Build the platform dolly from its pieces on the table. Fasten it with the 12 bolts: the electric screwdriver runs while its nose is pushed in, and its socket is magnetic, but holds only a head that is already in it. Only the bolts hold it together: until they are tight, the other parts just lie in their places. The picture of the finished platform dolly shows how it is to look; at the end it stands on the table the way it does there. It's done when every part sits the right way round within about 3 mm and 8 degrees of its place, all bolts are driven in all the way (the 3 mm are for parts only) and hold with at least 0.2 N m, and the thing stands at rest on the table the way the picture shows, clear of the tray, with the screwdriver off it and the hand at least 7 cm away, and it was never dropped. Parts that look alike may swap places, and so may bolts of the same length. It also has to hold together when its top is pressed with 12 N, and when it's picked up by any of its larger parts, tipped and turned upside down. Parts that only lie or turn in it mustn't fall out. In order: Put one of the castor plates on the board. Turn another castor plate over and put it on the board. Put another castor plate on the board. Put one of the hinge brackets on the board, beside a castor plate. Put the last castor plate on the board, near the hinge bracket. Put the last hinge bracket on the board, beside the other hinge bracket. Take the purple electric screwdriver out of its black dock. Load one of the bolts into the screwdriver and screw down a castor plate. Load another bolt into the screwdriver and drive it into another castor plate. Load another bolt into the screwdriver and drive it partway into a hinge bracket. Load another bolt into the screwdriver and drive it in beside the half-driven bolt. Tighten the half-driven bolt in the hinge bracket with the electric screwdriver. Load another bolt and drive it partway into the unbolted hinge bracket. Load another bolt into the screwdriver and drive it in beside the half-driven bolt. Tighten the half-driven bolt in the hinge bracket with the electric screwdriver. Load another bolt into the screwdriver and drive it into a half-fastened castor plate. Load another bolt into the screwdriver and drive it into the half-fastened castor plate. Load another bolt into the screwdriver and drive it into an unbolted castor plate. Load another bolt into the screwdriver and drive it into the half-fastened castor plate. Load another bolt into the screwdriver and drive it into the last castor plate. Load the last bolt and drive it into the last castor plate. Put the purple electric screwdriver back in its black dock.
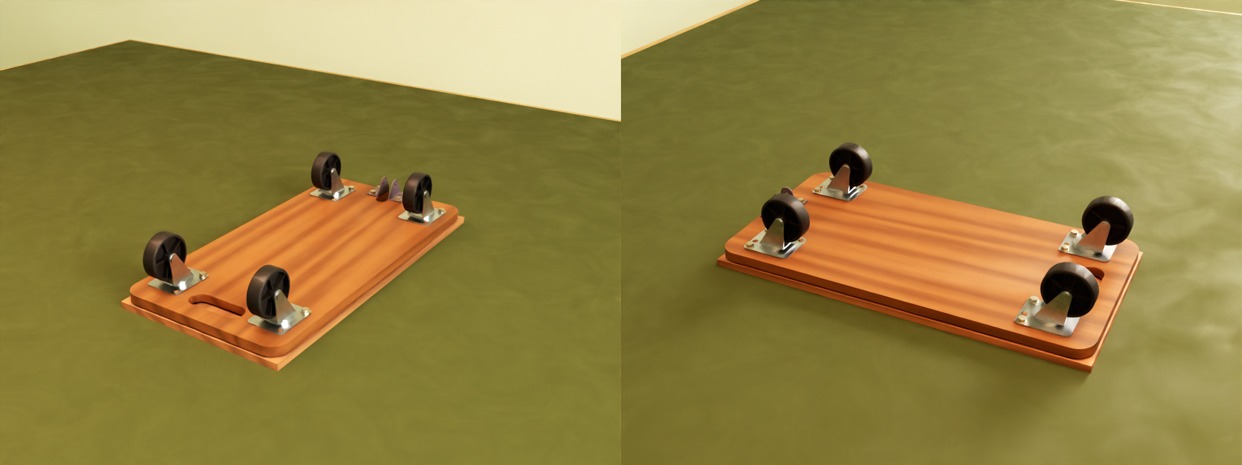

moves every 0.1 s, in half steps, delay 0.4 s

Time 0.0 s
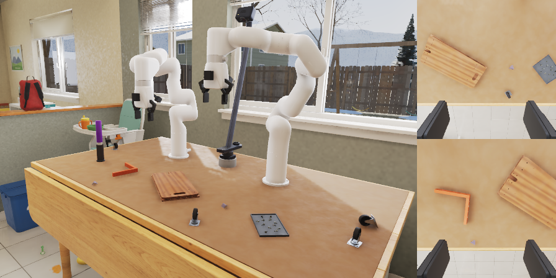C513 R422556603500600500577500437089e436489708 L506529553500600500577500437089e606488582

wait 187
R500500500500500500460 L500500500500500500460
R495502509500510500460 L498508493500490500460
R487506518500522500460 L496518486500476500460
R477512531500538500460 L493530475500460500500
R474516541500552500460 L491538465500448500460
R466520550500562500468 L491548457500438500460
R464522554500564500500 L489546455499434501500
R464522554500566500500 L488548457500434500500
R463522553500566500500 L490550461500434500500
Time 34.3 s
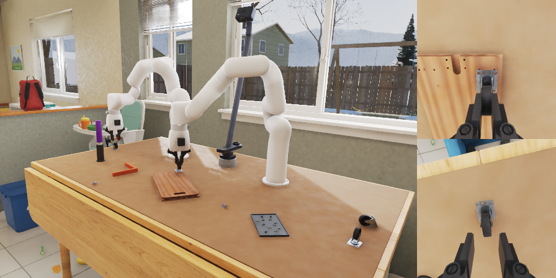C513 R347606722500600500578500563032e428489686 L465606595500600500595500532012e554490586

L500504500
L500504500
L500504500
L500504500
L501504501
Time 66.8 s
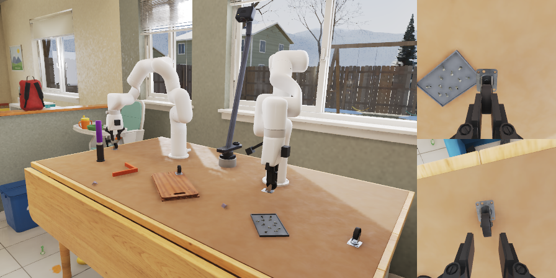C513 R347606722500600500578500563032e428489686 L554593506500600499557500582012e584485597

L401500523499520501500
L405504522500518500500
L405502522501518501500
L406500523501520501500
L409498523499520501500
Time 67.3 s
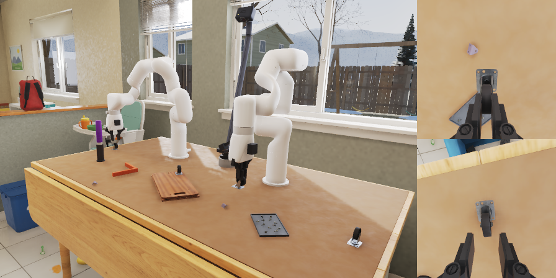C513 R347606722500600500578500563032e428489686 L527593513500600499571500570012e582484591

L404500526500520500500
L405500524500518500500
L401500523500518500500
L402500522499518501500
L402500525499518501500
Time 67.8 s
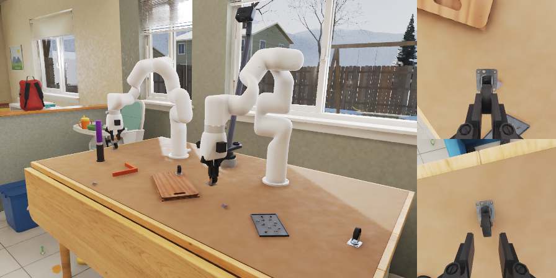C513 R347606722500600500578500563032e428489686 L501593520500600500583500556012e574484581

L399498528500520500500
L405502527500518500500e452526451
L415508523501516501500
L437524516500512503500
L462538512499508501500
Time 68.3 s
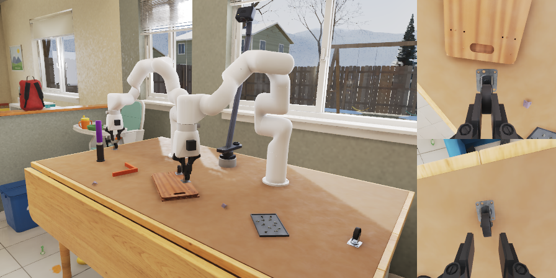C513 R347606722500600500578500563032e428489686 L474593527500600500591500541012e562489568

L485546505
L494538500
L500522500
hold
hold
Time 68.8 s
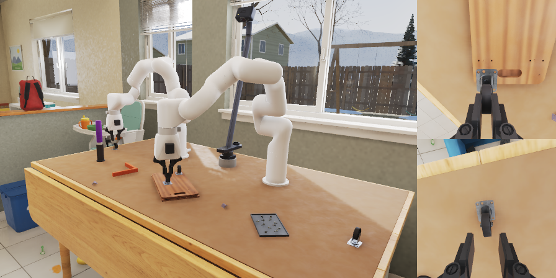C513 R347606722500600500578500563032e428489686 L459600531500600500595500532012e552495560

hold
hold
hold
hold
hold
hold
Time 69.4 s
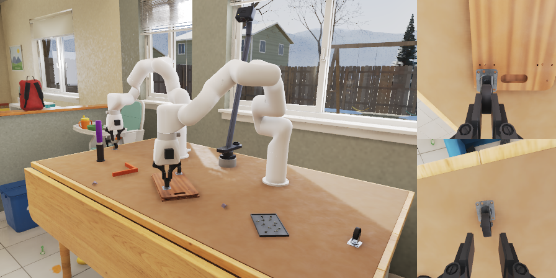C513 R347606722500600500578500563032e428489686 L459603531499600499595501532012e551496559

hold
L500502500
L501506501
L501512501
L500514503
L499512501
L499512501
L499512501
L500512503
L499510501
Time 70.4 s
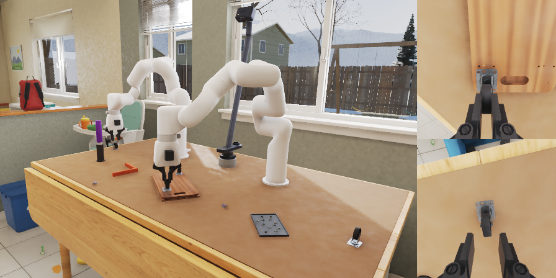C513 R347606722500600500578500563032e428489686 L460605531499600500595501532012e551497558

L499508499
L499506499
hold
L500504500
L500504500
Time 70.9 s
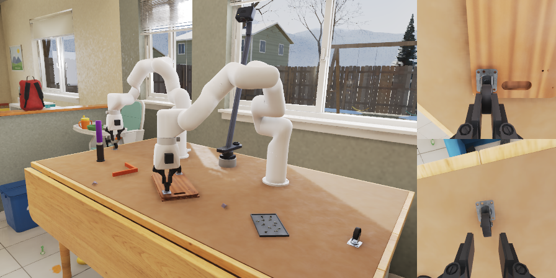C513 R347606722500600500578500563032e428489686 L459608532499600499595501532012e549498557

L500506500
L501508501
L500500500
hold
hold
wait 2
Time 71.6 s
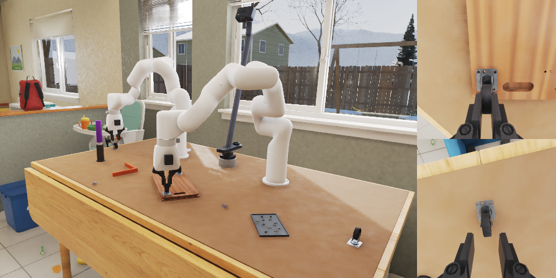C513 R347606722500600500578500563032e428489686 L459609532500600500595501532012e549498557

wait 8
L501498501
L501496501
hold
hold
L500502500
L500504500
hold
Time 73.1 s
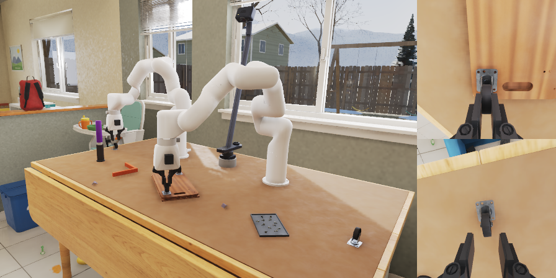C513 R347606722500600500578500563032e428489686 L459608532499600499595501532012e549498557

L501504499
hold
L500506500
L500504500
L500500500
hold
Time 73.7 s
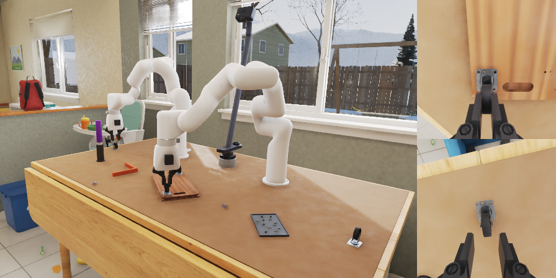C513 R347606722500600500578500563032e428489686 L459609532499600499595501532012e549498557

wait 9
L500500500500500500514
hold
hold
hold
hold
hold
hold
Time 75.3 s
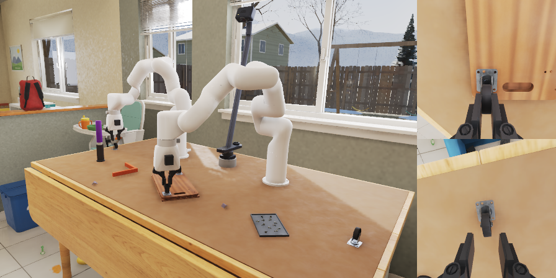C513 R347606722500600500578500563032e428489686 L459609531499600499595501532018e549498557

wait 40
L501498501
L500484500
L500464500500500500506
L508450494500496500500
L524448489500492500500
L551468476500482500500
